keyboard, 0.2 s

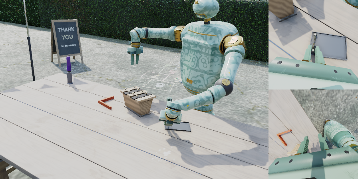R 23 456 1648, 0 100 0, 78 0 63, 34. L 217 659 1138, 2 77 64, 99 8 -13, 14. Base. Camera 692, 2 38 93, 100 -4 0

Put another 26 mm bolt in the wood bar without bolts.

L> a5 r27 w5 k5 j1 x13
